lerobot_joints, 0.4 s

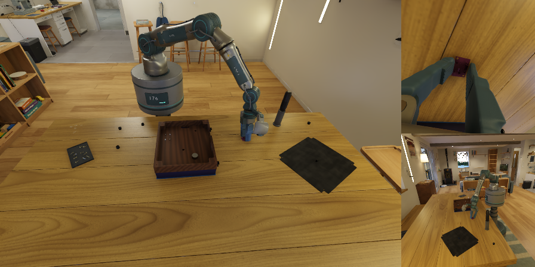R joints -50 64 74 -15 32 139, 509 525 776, 22 5 -97, 95 23 22, 29. Torso joints 208. Base. Camera 1226 201 1467, -74 7 -67, 7 100 2
{"j1.pos": -50.4, "j2.pos": 64.5, "j3.pos": 73.7, "j4.pos": -14.9, "j5.pos": 32.3, "j6.pos": 139.0, "grip.pos": 33, "t1.pos": 207.9, "forward.pos": 0.0, "left.pos": 0.0, "turn_left.pos": 0.0}

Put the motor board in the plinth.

{"j1.pos": -50.4, "j2.pos": 64.4, "j3.pos": 74.1, "j4.pos": -15.2, "j5.pos": 31.5, "j6.pos": 139.2, "grip.pos": 22, "t1.pos": 207.8, "forward.pos": 0.0, "left.pos": 0.0, "turn_left.pos": 0.0}
